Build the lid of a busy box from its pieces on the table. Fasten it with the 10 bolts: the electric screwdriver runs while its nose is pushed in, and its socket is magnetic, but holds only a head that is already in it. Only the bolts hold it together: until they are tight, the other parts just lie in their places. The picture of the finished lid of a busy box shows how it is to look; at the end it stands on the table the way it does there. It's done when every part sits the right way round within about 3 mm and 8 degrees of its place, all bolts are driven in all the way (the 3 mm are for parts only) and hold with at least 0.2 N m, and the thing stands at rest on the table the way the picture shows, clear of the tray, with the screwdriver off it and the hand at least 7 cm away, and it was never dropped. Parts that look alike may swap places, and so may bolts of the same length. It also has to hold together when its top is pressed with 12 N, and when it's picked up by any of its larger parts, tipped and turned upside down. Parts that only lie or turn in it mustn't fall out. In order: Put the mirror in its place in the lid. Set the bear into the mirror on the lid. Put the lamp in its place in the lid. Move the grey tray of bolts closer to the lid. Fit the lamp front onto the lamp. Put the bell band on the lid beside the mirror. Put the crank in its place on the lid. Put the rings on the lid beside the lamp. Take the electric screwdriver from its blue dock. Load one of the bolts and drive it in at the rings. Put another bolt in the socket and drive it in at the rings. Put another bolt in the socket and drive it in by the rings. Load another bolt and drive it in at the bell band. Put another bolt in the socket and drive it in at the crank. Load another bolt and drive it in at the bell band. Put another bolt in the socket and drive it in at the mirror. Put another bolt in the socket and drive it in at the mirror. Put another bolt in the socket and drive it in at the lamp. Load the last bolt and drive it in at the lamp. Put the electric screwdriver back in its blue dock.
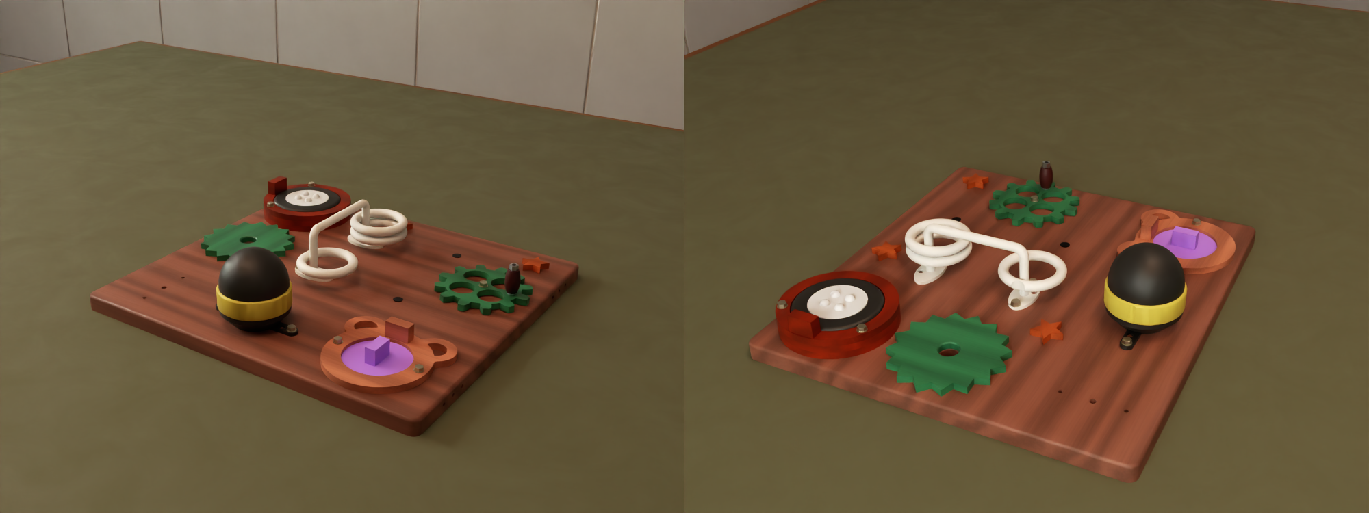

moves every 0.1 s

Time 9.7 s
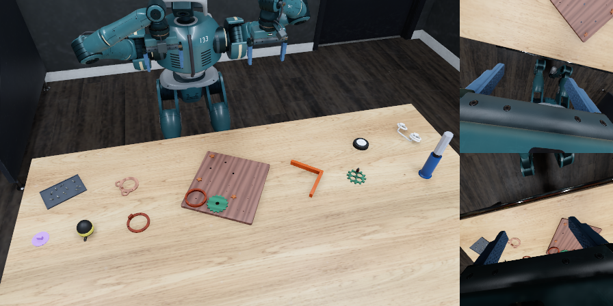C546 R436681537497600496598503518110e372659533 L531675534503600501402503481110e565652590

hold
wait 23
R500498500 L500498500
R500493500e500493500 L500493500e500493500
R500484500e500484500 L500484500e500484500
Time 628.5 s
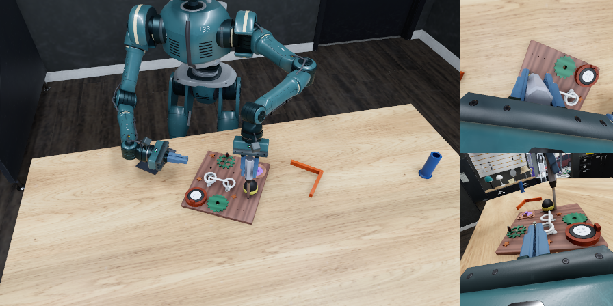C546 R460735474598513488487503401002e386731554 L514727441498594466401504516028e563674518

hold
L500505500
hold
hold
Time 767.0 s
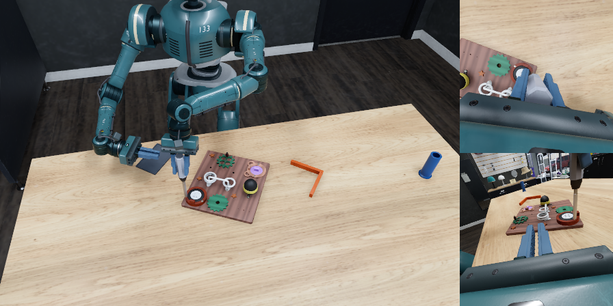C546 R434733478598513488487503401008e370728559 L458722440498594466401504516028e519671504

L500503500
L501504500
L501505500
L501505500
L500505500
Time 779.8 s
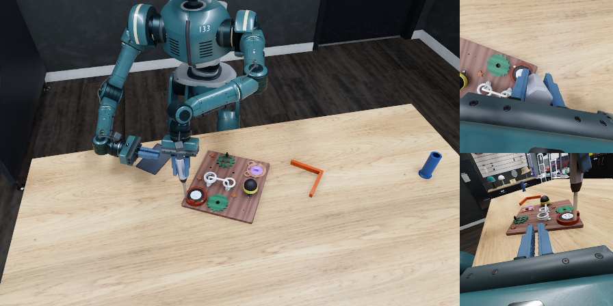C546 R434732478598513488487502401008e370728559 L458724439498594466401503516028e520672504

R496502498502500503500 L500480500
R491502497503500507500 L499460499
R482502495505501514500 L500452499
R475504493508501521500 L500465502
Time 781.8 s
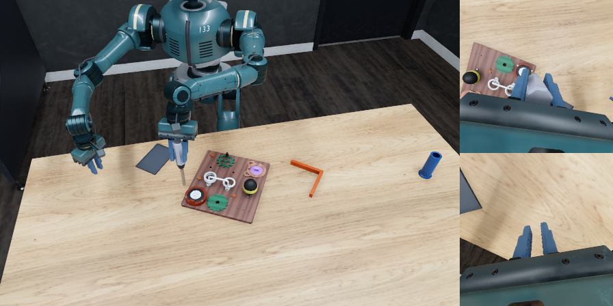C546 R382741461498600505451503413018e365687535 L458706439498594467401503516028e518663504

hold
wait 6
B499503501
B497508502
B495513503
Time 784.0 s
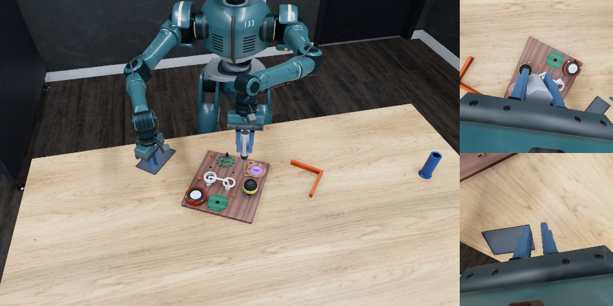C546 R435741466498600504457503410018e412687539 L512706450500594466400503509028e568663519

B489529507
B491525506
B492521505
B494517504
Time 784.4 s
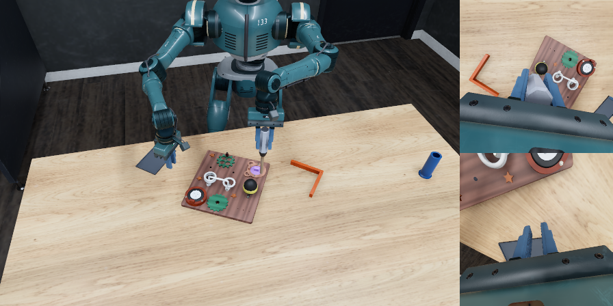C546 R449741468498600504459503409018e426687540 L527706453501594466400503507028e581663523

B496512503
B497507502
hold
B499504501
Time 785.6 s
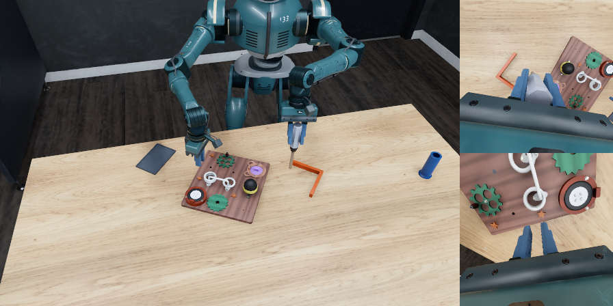C546 R477741470498600504462503408018e450687542 L555706459502594466400503504028e607663531

B490536509
B490536509
B490537509
B490536508
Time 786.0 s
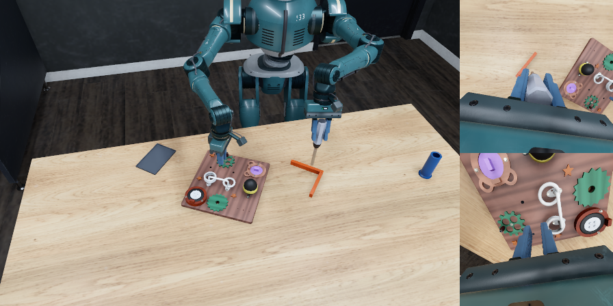C546 R494741472498600504464503407018e469687543 L573706462503594467400503501028e625663536

B490534508
B491533508
B492530507
B493526506
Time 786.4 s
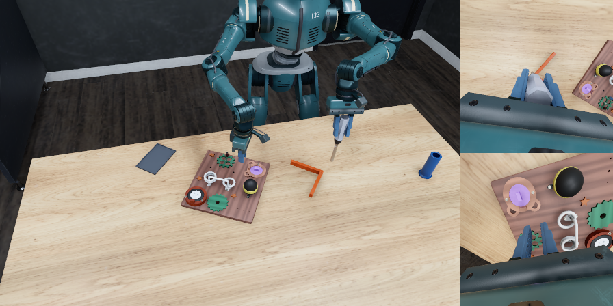C546 R513741475498600504467503406018e485687545 L592706467503594467400503499028e642663542

B494522506
B495518505
B496513503
B498509502
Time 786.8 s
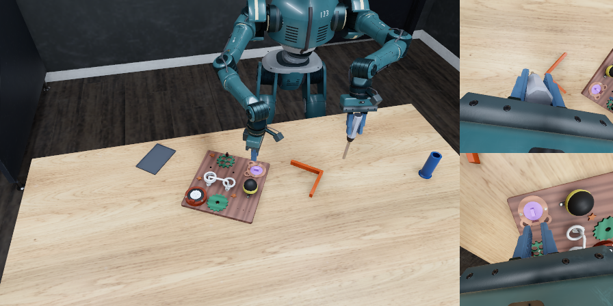C546 R525741477498600504468503405018e494687547 L604706470504594467400503497028e651663545

hold
hold
hold
hold
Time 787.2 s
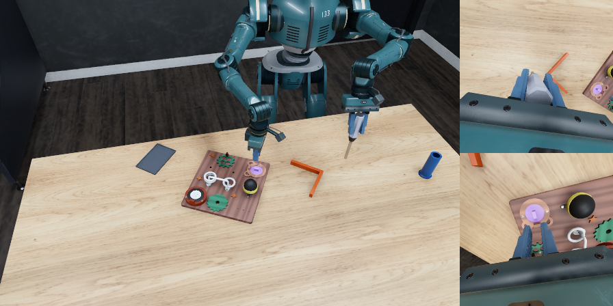C546 R526741477498600504468503405018e495687546 L605706470504594467400503497028e652663546

hold
hold
hold
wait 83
R500502500
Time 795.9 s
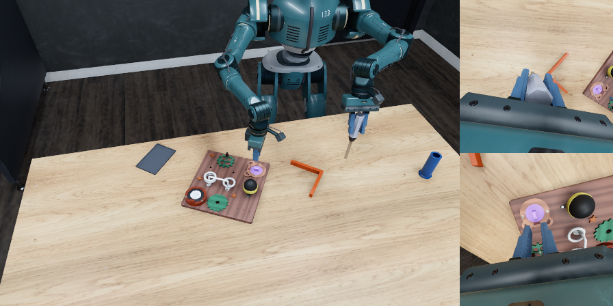C546 R526741477498600504468503405018e495687547 L606706470504594467400503497028e652663546

R500506501
R501513501
R501519501
R502521501
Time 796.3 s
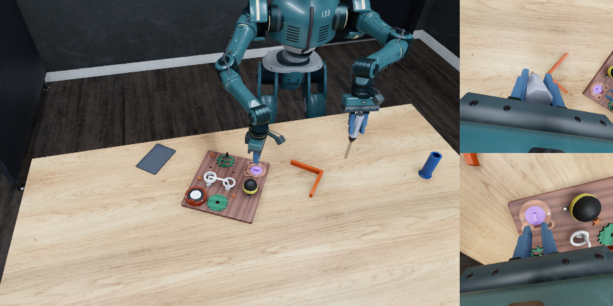C546 R527746477498600504468503405018e496689547 L606706470504594467400503497028e652663546

R502522502
R501518501
R500512500
R500506500
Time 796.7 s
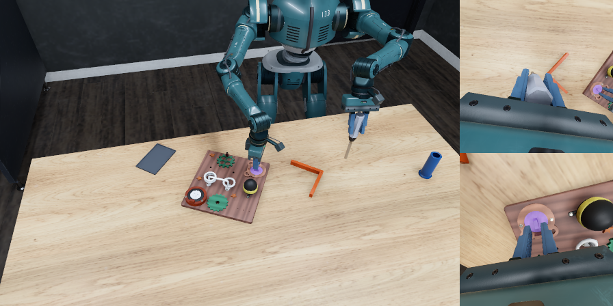C546 R527754478498600504468503405018e497693547 L606706470504594467400503497028e652663546

hold
hold
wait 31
R500501500
R500503500
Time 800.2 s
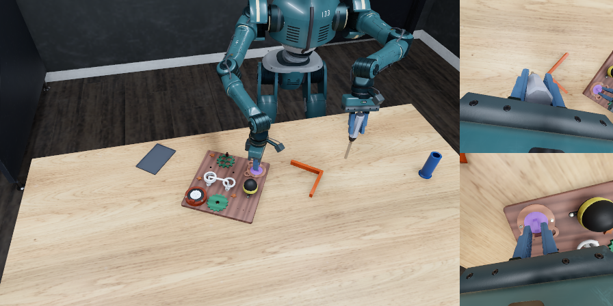C546 R527754478498600504468503405018e497693547 L606706470504594467400503497028e652663546

R500507500
R500509500
R501509500
R501508500
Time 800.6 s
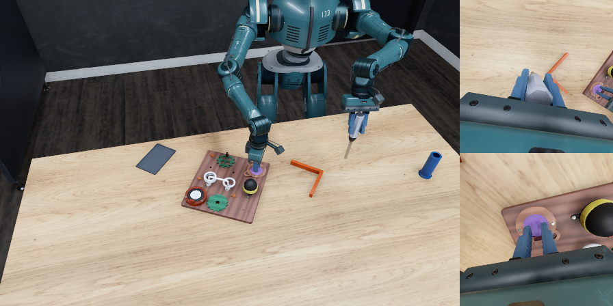C546 R527758477498600504468503405018e498694547 L606706470504594467400503497028e652663546

R500505500
R500503500
hold
hold
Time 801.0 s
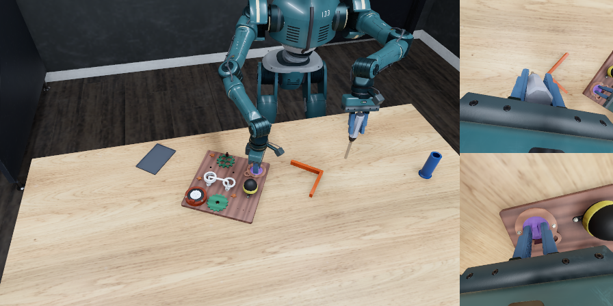C546 R527759477498600504468503405018e499695547 L606706470504594467400503497028e652663546

R500500500500500500492
hold
hold
R500500500500500500496
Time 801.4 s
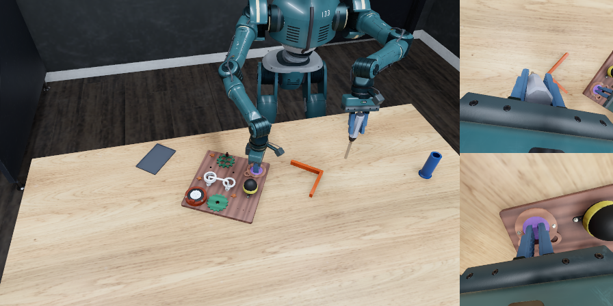C546 R527760477498600504468503405009e499695547 L606706470504594467400503497028e652663546

hold
hold
hold
R500500500500500500497
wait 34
R500500500500500500511 L503499500
L508498501500499500500
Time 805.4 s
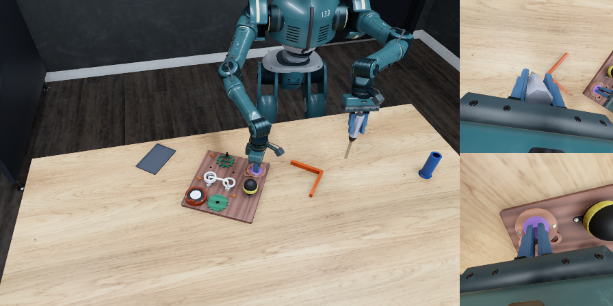C546 R527760478498600505468504405007e499695547 L606706470504594467400503497028e652663546

R500499500 L518497501500497500500
R500496500 L531496501500495500500
R499491500 L542495502501494500500
R499484500 L550493502501492500500
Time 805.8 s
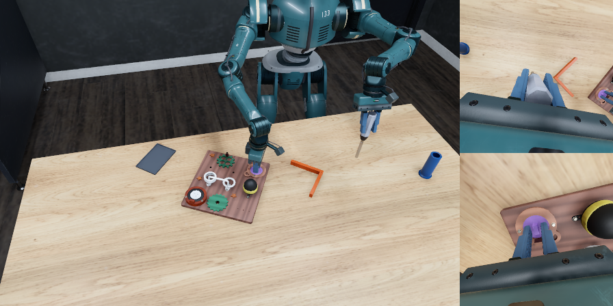C546 R527758477498600505468504405018e498694547 L618705471506594467401504491028e661662548

R500477502 L554492501500491500500
R500469504 L555493501500491500500
R500463506 L555493502500492500500
R499459508 L555492502500492500500
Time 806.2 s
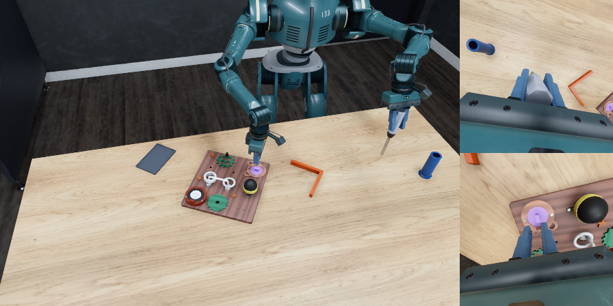C546 R527745479498600504468503405018e494689548 L642702471510594469403503478028e673662553

R498459509 L554491501500491500500
R499462508 L554491501500491500500
R500470506 L552492501500492499500
R500479503 L553492501500492499500
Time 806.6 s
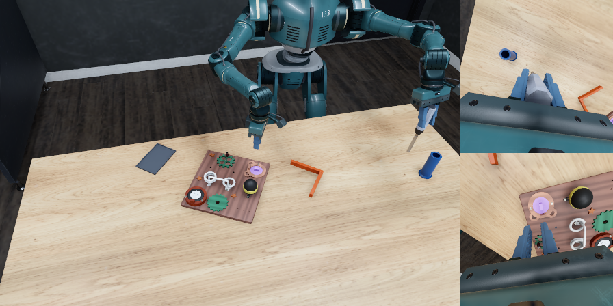C546 R527729482498600504468503405018e490683548 L665699472514594470406503466028e681661558

R501489501 L550492501500492500500
R501496500 L546494501500492500500
L536496500499494499500
L524497500499496499500
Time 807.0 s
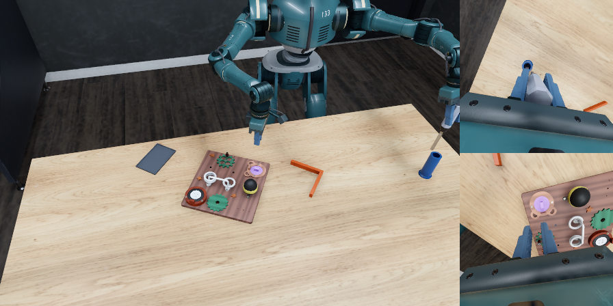C546 R527726482498600504468504405018e490682548 L685697472518594472410503456028e684660561

L513498501
L505498501500499500500
hold
hold
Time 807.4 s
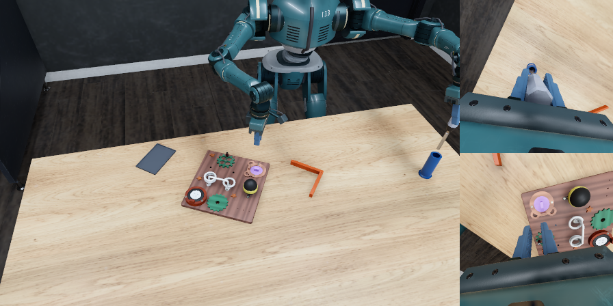C546 R527726482498600505468504405018e490682548 L689696472518594472411503454028e685660561

hold
hold
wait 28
L500501500
L501503499
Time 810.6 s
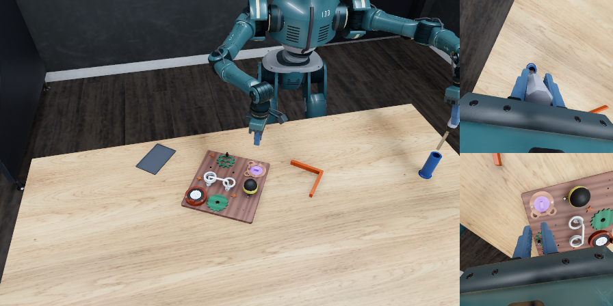C546 R527726482498600505468504405018e490682548 L688697472518594472411503454028e685660561

L502508498
L502514497
L502521498
L502526499
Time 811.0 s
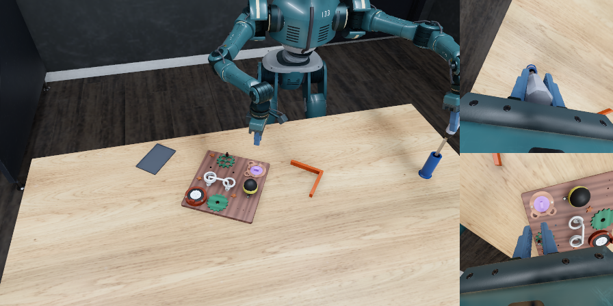C546 R527726482498600505468504405018e490682548 L689704471518594472411503454028e685663561

L501530500
L500532501
L500532502
L501530501
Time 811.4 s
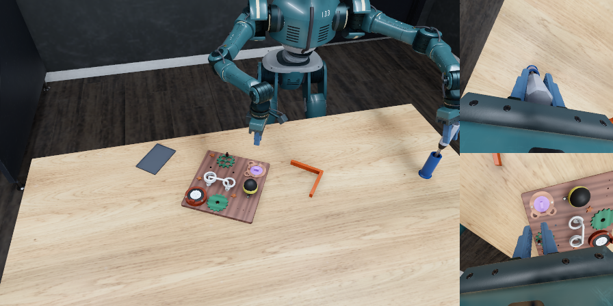C546 R527726482498600505468504405018e490682548 L690718471518594472411503454028e687669562

L500525500
L499520500
L499514500
L500510500
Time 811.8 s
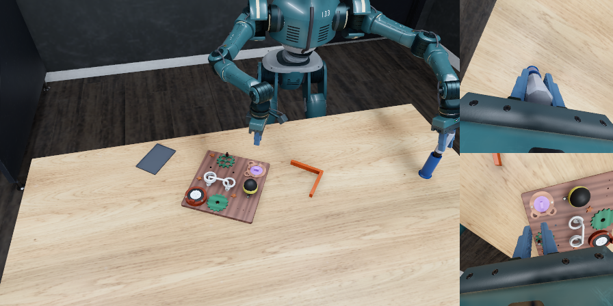C546 R527726482498600505468504405018e490682548 L690727471518594472411503454028e687673562

L500507500
L500504500
L500503500
hold
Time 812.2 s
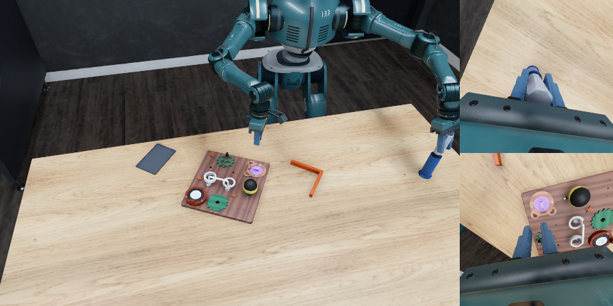C546 R527726482498600504468504405018e490682548 L690729471518594472411503454028e687674562

R500500500 L500502499
hold
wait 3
L501502499499500500524
hold
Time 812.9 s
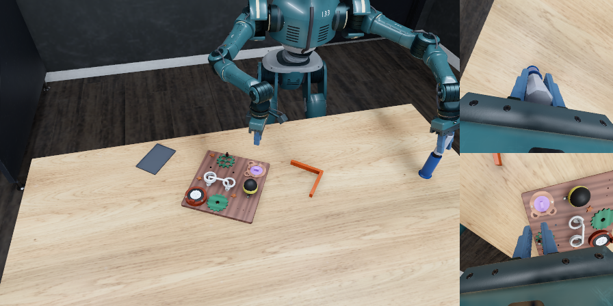C546 R527726483498600504468504405018e490682548 L690729471518594472411503454033e687674562

hold
hold
hold
hold
L500498500
